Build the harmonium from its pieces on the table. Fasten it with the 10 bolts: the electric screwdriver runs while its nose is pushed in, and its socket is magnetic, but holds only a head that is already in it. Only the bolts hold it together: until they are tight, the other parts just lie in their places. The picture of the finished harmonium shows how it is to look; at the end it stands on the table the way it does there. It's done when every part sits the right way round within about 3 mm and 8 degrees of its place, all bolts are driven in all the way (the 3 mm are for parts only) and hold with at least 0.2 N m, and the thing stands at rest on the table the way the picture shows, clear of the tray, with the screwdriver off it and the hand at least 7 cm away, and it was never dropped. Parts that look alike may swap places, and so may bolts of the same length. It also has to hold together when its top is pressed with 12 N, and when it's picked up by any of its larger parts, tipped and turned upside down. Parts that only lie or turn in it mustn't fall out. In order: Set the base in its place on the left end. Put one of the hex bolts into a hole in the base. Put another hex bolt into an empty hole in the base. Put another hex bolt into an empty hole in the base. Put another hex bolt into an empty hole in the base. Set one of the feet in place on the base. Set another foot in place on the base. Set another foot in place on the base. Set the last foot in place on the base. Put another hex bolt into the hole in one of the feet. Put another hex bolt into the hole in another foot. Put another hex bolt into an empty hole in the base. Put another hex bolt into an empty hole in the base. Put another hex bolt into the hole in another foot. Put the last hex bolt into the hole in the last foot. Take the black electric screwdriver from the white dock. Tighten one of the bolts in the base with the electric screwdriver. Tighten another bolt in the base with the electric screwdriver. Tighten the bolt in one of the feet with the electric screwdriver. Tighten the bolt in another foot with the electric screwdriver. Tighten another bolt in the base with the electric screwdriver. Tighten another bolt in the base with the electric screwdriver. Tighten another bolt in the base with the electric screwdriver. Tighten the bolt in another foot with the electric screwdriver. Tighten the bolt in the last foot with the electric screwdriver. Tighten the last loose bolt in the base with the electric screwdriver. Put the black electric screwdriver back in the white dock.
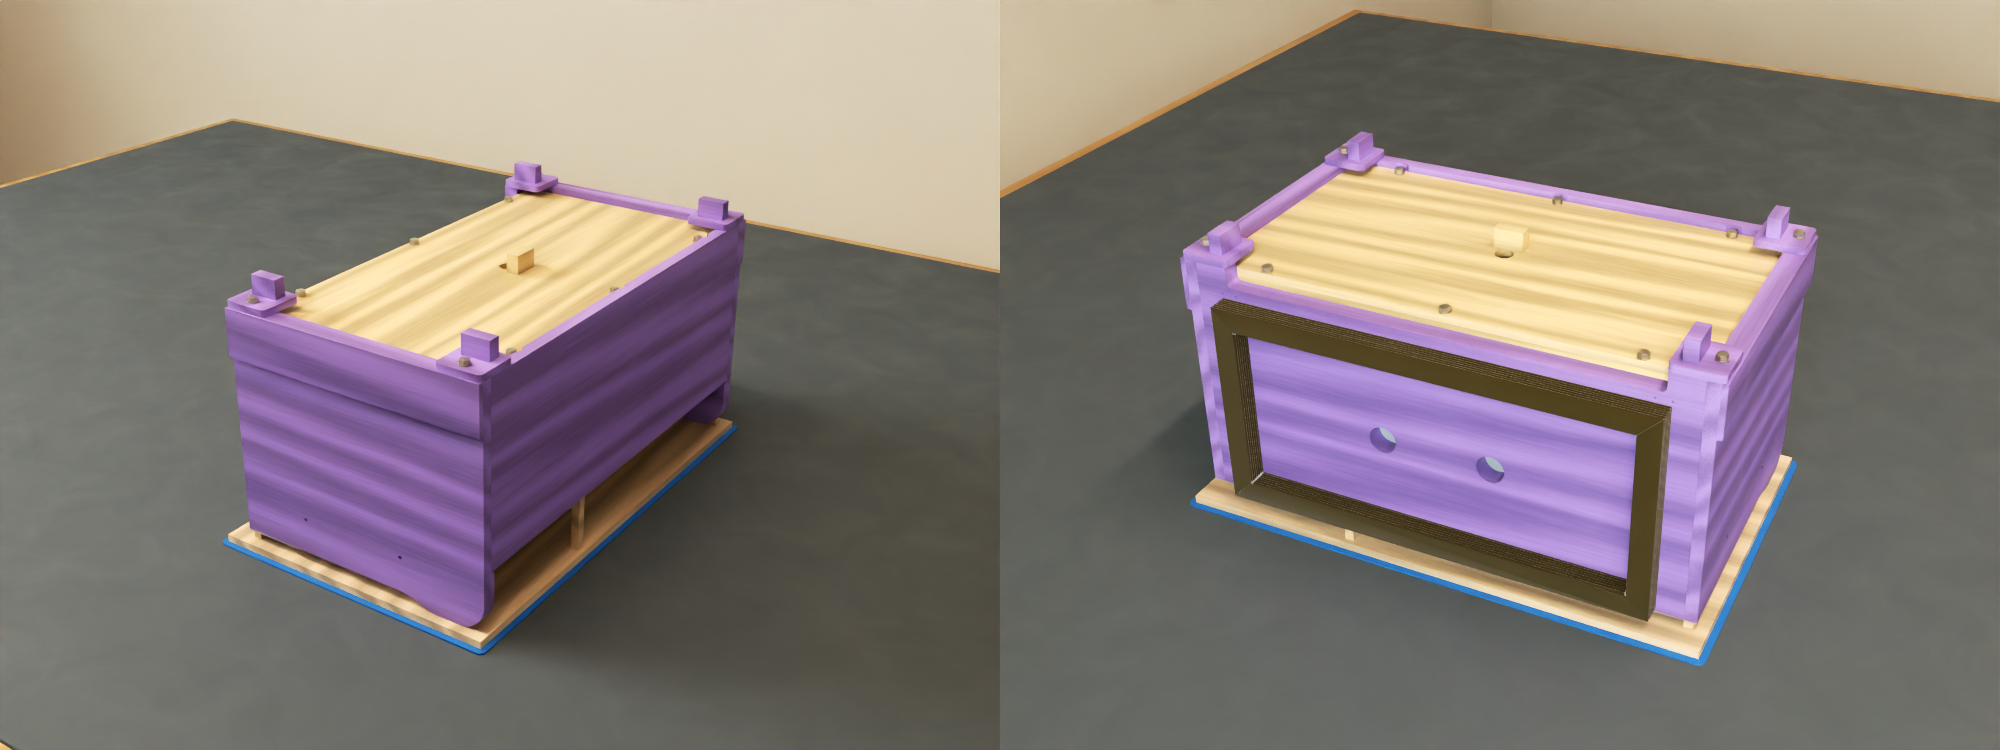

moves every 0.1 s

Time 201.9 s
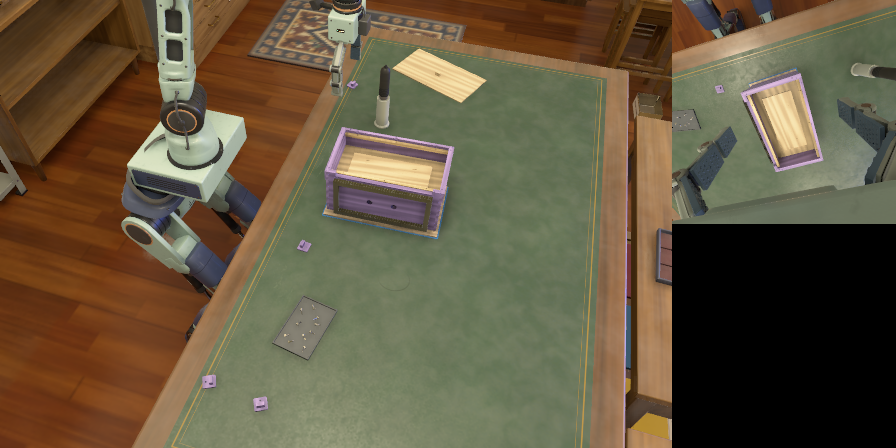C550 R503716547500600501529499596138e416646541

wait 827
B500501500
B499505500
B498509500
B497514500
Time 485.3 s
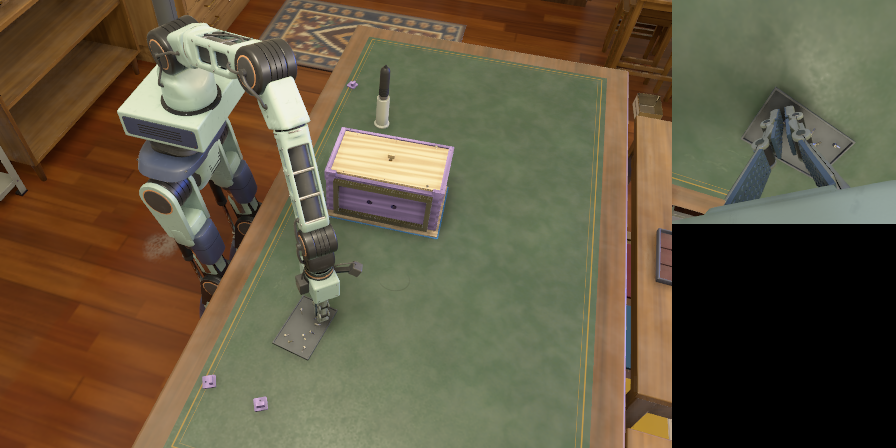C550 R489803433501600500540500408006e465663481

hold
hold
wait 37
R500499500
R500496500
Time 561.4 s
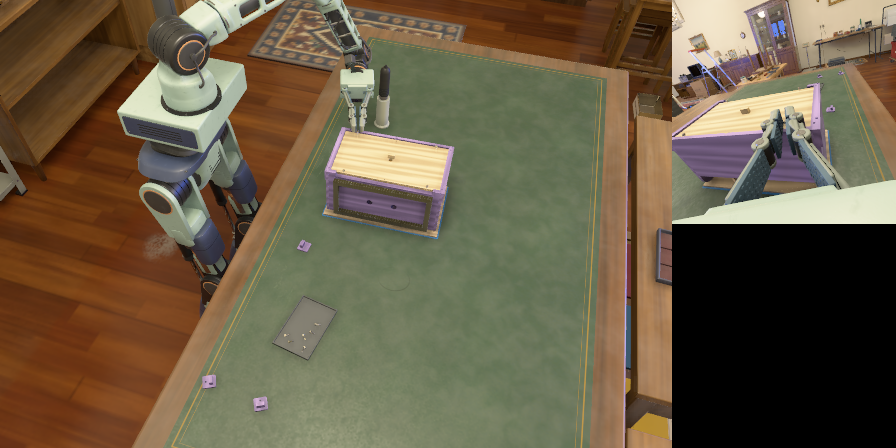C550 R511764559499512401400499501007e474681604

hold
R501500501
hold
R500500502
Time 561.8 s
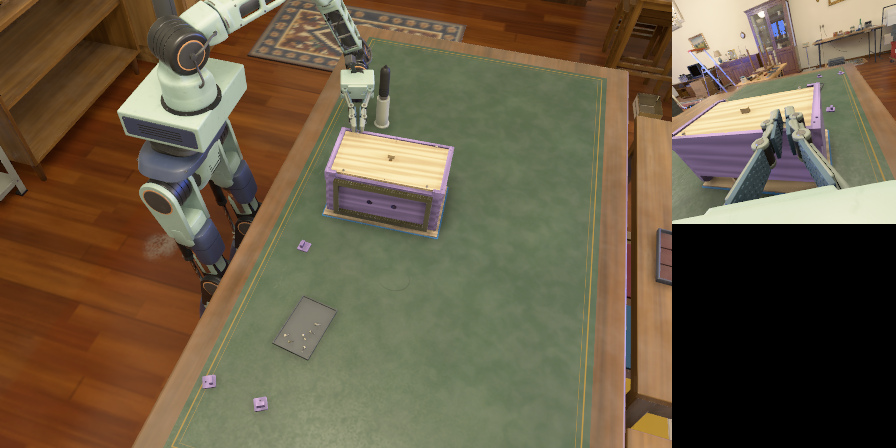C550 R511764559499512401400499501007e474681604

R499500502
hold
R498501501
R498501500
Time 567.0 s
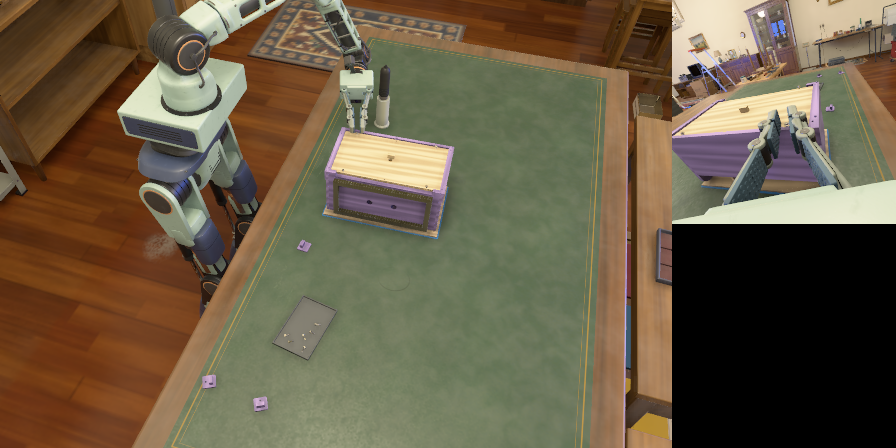C550 R510764559499512401400499501014e474681604

hold
hold
hold
hold
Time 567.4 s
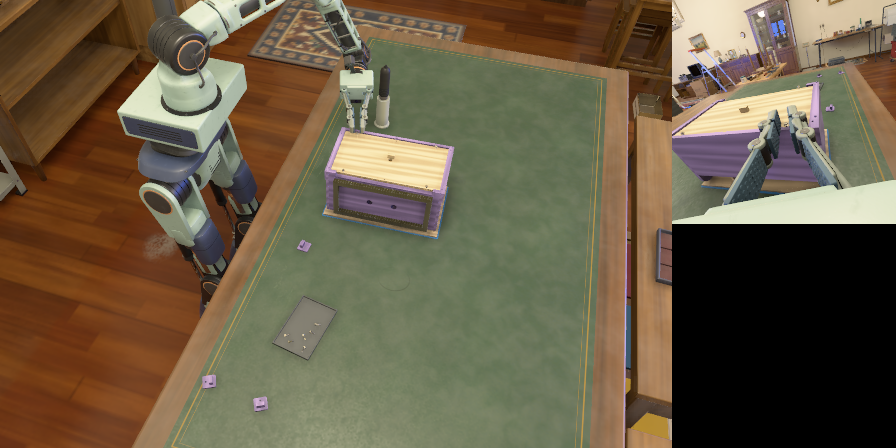C550 R510764559499512401400499501014e474681604

hold
hold
hold
hold
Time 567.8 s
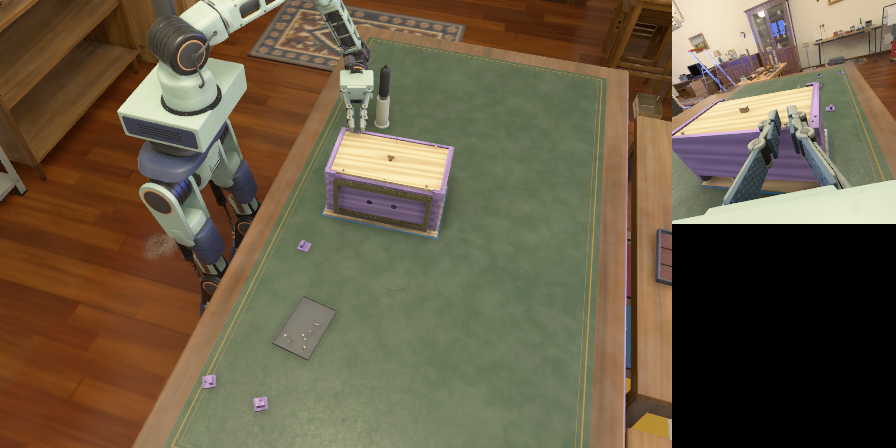C550 R510764559499512401400499501014e474681604

hold
hold
hold
hold
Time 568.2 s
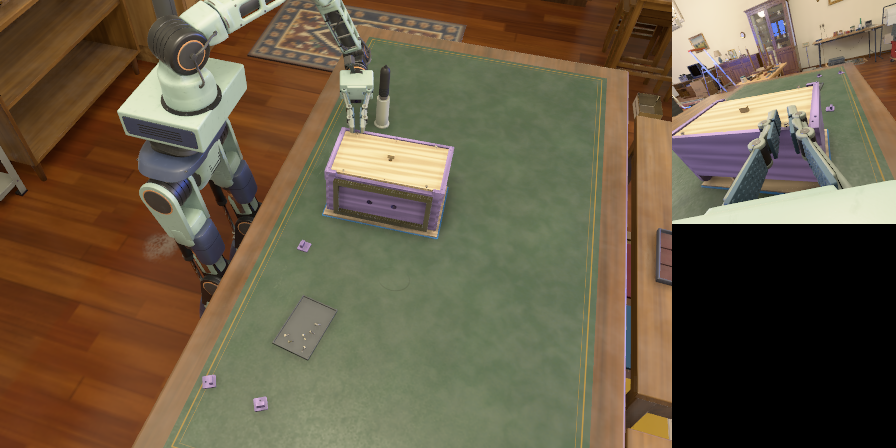C550 R510764559499512401400499501014e474681604

hold
hold
hold
hold
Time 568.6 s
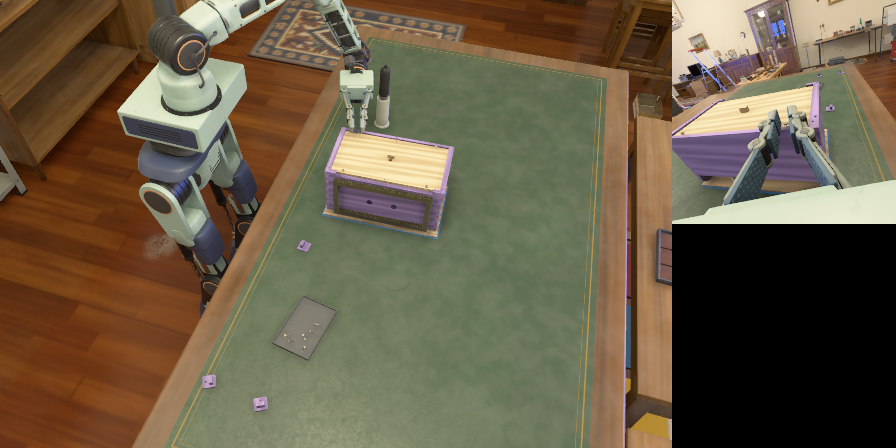C550 R510764559499512401400499501014e474681604

hold
hold
hold
hold
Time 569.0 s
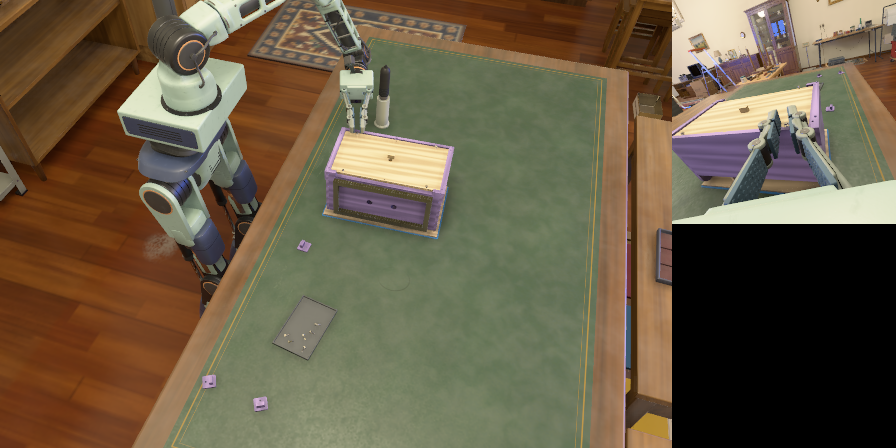C550 R510764559499512401400499501014e474681604

hold
hold
hold
hold
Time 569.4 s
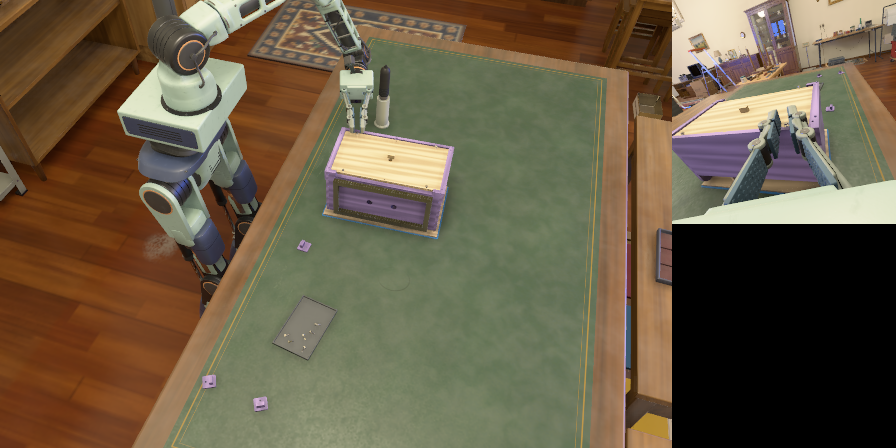C550 R510764559499512401400499501014e474681604

hold
hold
hold
hold
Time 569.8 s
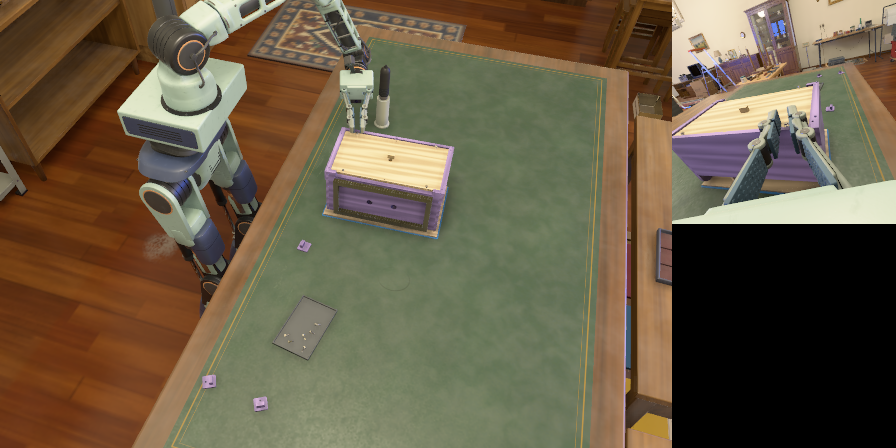C550 R510764559499512401400499501014e474681604

hold
hold
hold
hold
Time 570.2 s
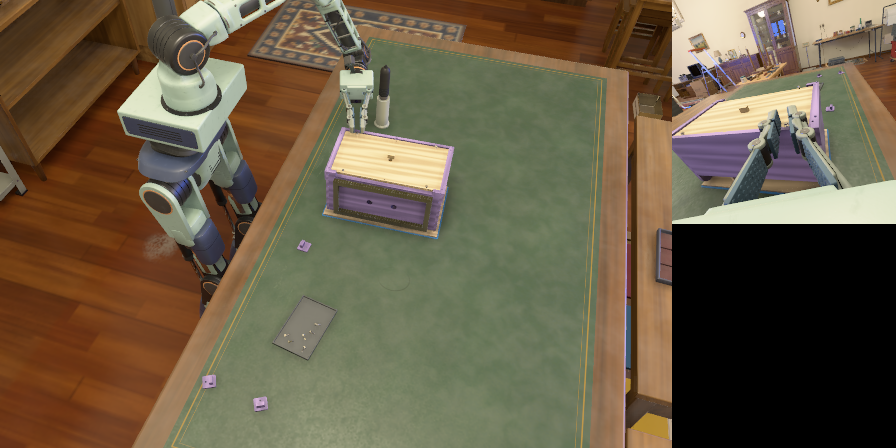C550 R510764559499512401400499501014e474681604

hold
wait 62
R500499501
R500497502
R498492501502500501500
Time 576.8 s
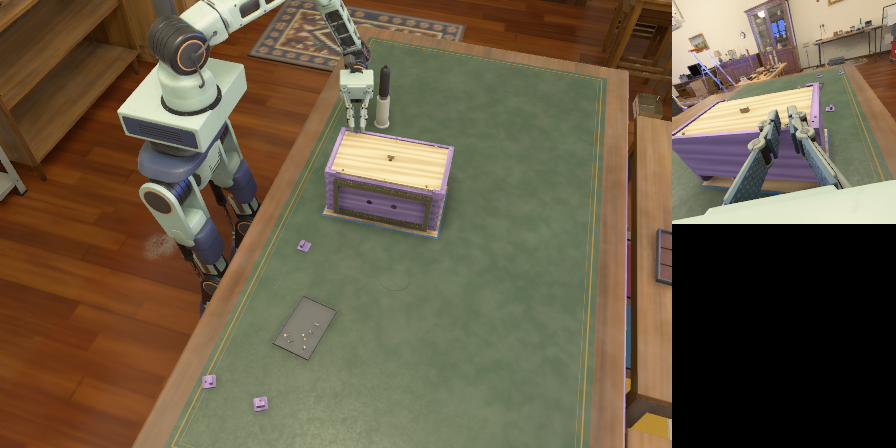C550 R511764559499512401400499501014e474681604

R496486497504500503500
R492483489509501505500
R489483481514502507500
R485484472518503509500
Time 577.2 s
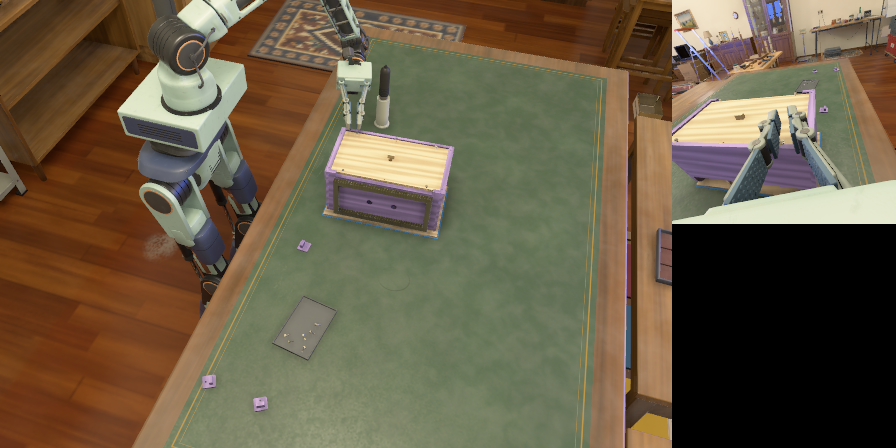C550 R507757554497525403400491501014e474664598

R482488465521504510506
R480493461522506509500
R479498460523507507500
R479501460522507505500
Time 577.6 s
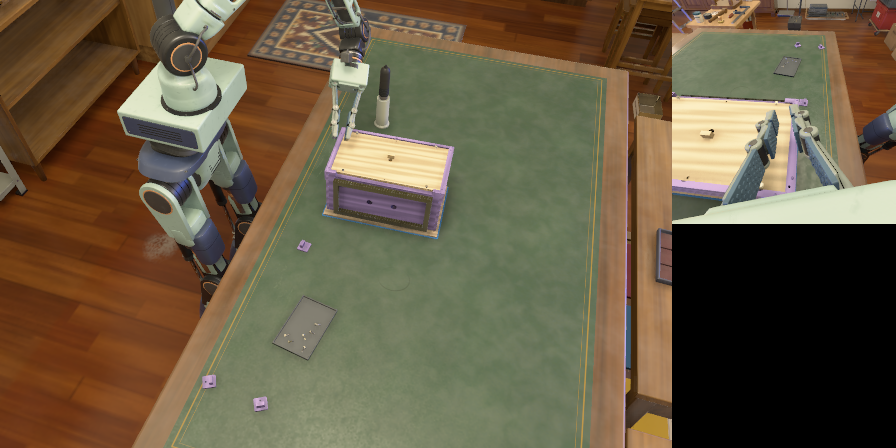C550 R499754538486554417402478502020e472640576

R478503461522508503500
R478504462521509500500
R479505461520510497500
R479509462518510496500
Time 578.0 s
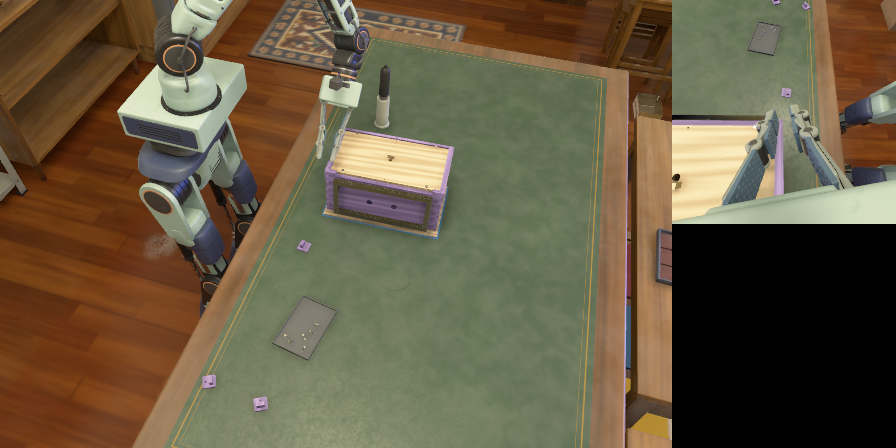C550 R491755522477575438403476506020e465625554

R479512464517510495500
R480517464516511493500
R481521463515511492500
R482525464514511491500
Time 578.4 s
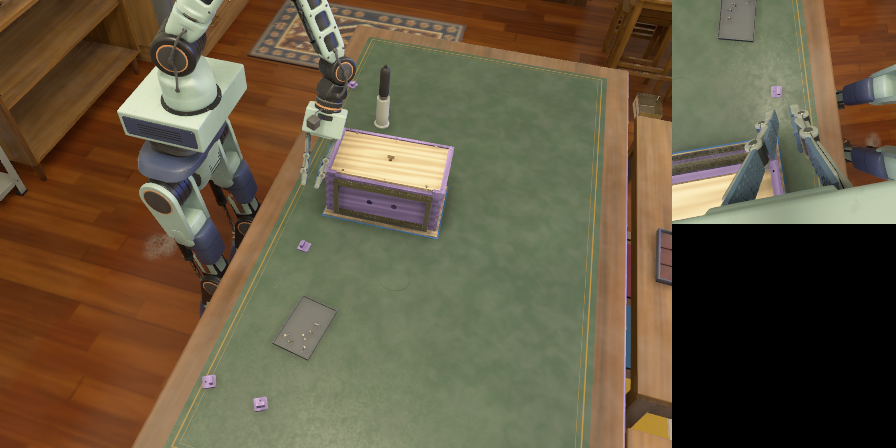C550 R480763503477591466403483518020e460621535

R486527467513510491500
R488530472512509490500
R490534476512509489500
R492536482511507490500
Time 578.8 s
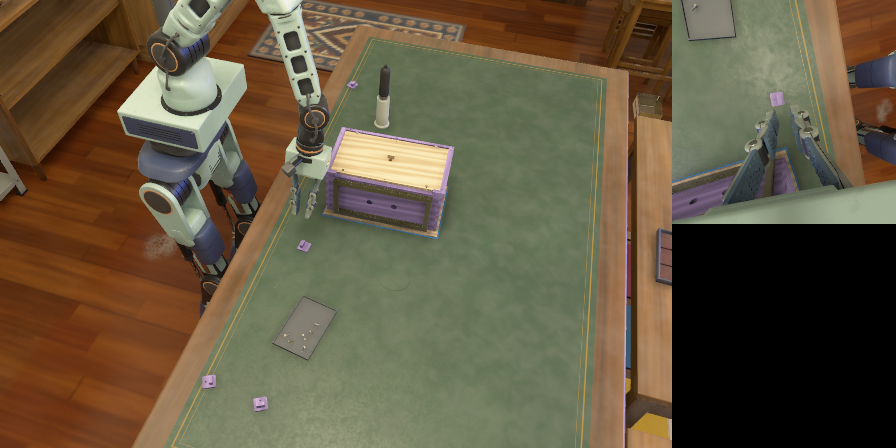C550 R475777491488598487405492530020e459626513

R494537488509506491500
R496535493507504492500
R498530496505502495500
R500521498502501497500
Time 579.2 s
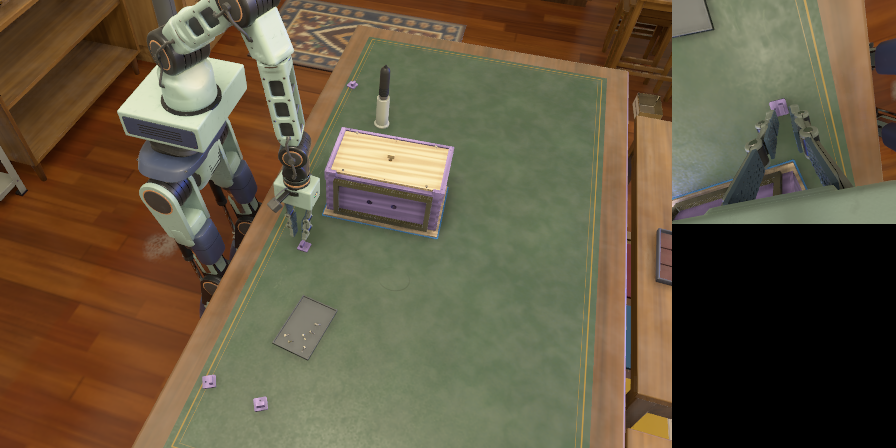C550 R473793487498600499407499535020e459637495

R501513500
R500506501
hold
hold
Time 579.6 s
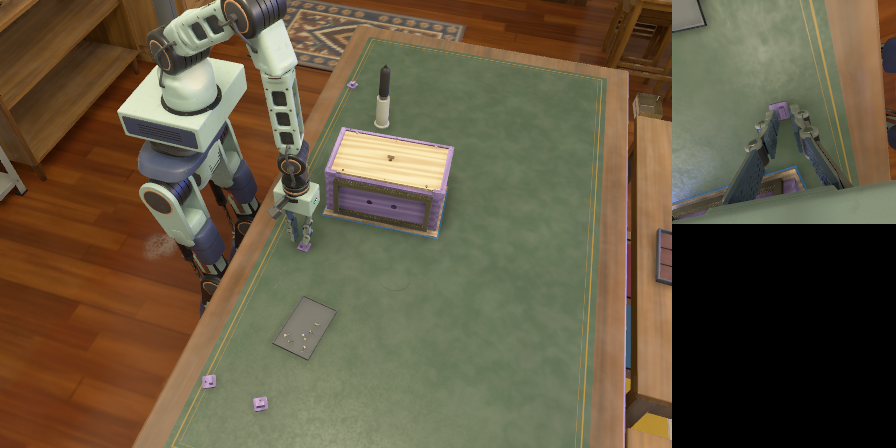C550 R473796487499600499407500536020e461640494

hold
hold
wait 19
R501502500
R502505500
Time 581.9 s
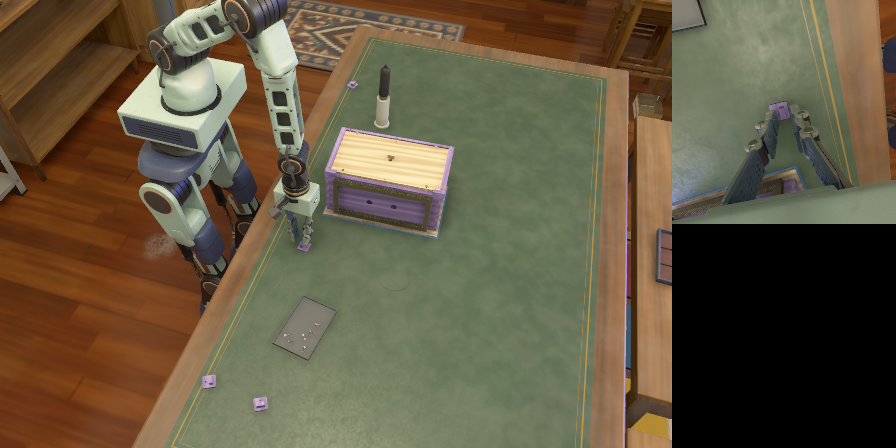C550 R473797487499600499407500536020e461640494

R502507501
R502508501
R502508501
R501507500
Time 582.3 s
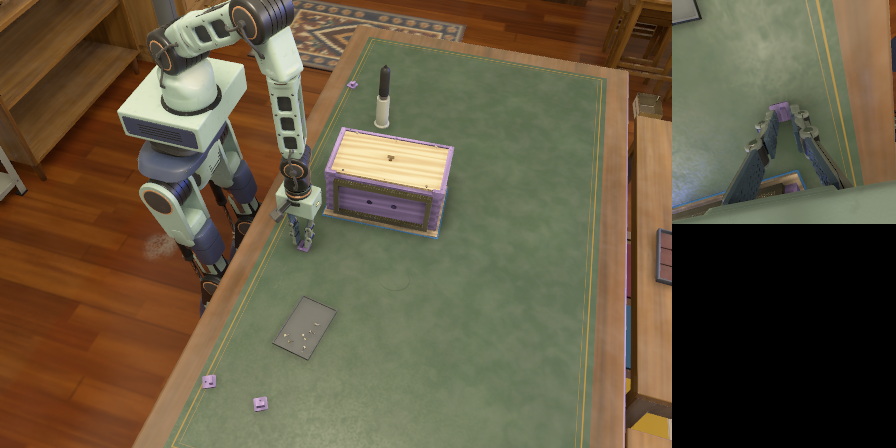C550 R474800487499600499407500536020e464643494

R500505500
R500503500
hold
hold
R500500500500501500480
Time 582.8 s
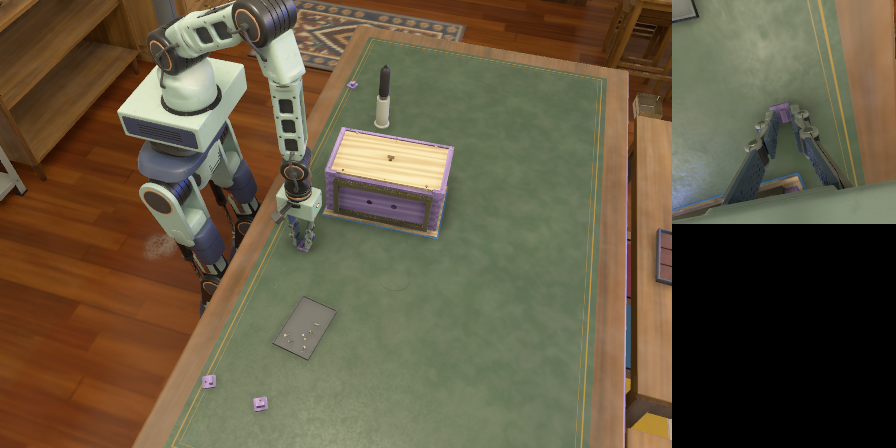C550 R474801487499600499407500536020e465645494

hold
hold
hold
hold
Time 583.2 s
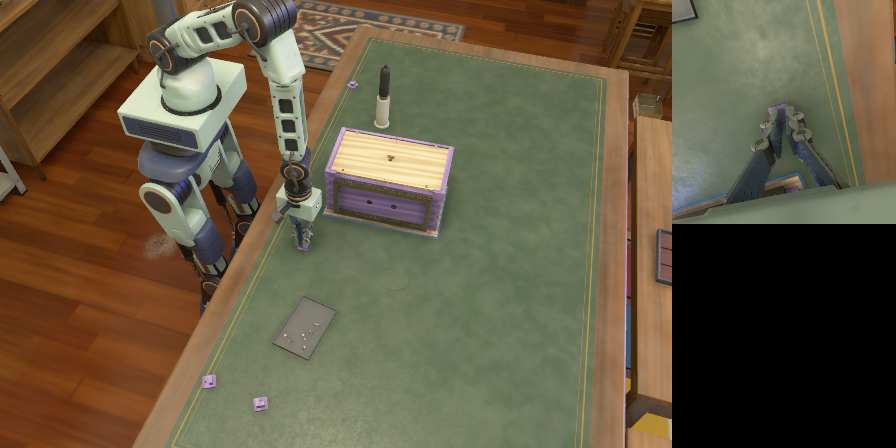C550 R474801487499600499407500537007e465645494

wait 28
R500499500
R500497500
R500492500
R500483500500499500500
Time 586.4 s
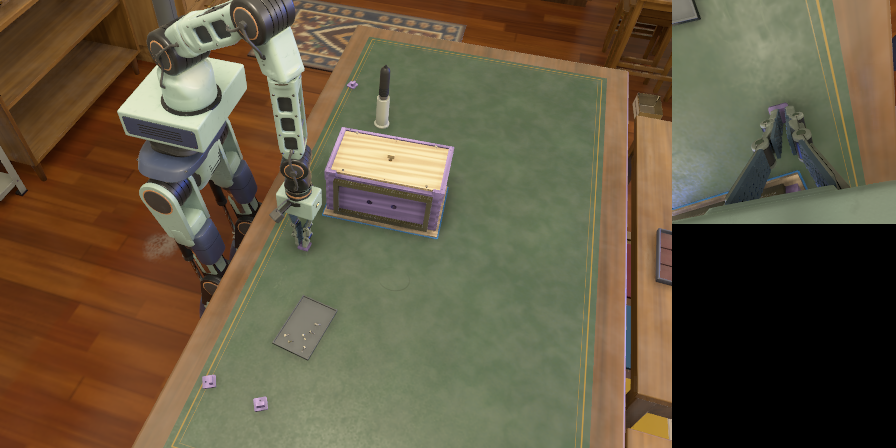C550 R474800487499600499407500537007e464643495

R502475500
R505467501501499500500
R509462502
R516459503501499500500
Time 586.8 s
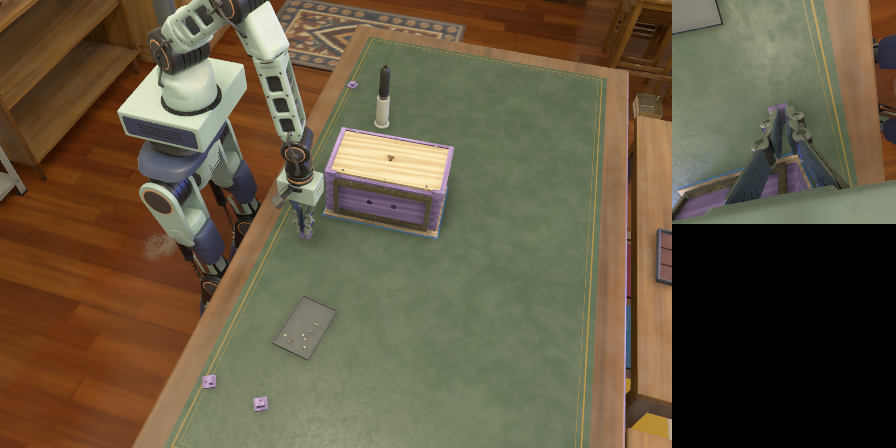C550 R476786487500600499406500535007e453632496

R522459504500498500500
R527461504
R531464505501499501500
R536469504501498501500
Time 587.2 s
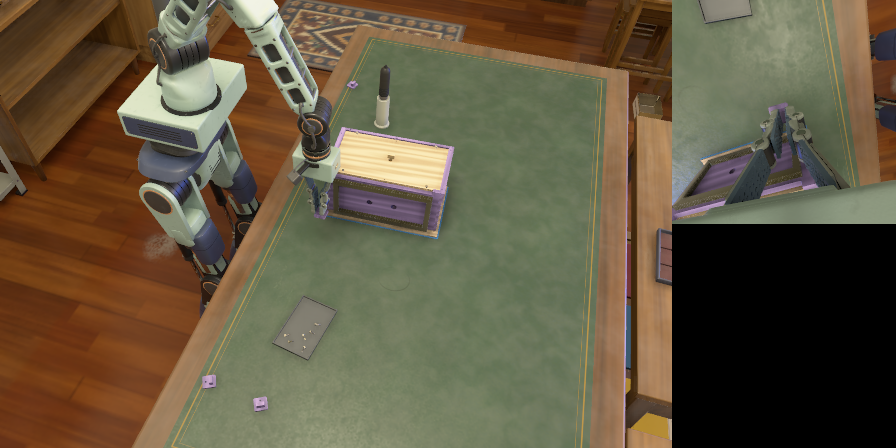C550 R487768489499600499406500533007e445623501

R540472504
R541478507500499500500
R542481508500498499500
R541484507
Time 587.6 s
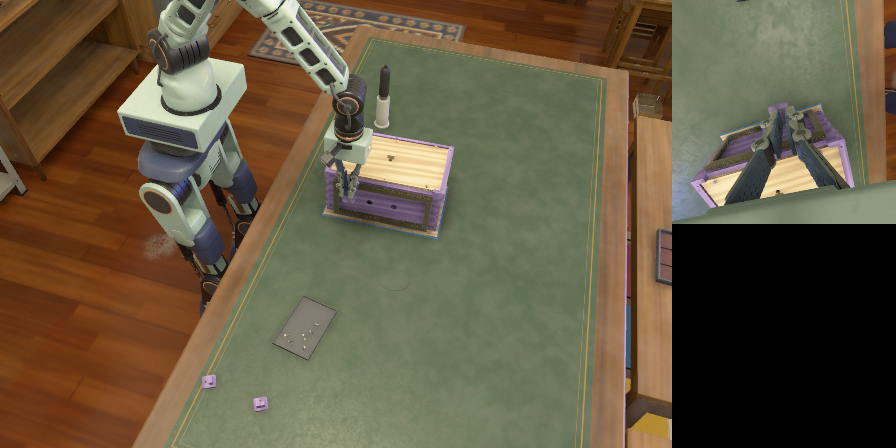C550 R505758492499600499405499531007e448623504

R541485507500499500500
R544487508500499500500
R547490509500498499500
R547493510
